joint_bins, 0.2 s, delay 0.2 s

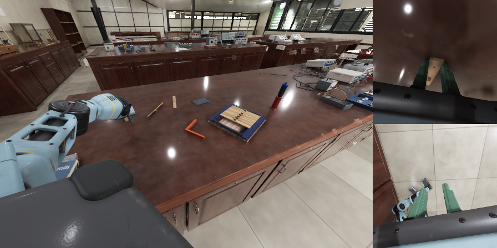R joints 94 104 -66 136 -86 86 -127, 300 -440 156, -1 0 -100, -34 -94 0, 31. L joints 102 67 -103 41 73 -45 -116, 490 825 16, 18 56 -81, -95 30 0, 25. Torso joints 380. Base. Head 38 39. Camera 192 53 534, 62 48 -62, 62 -79 0

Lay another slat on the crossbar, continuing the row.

128 128 128 128 128 128 128 71 131 140 128 164 107 116 155 3 128 128 128 128 128 128
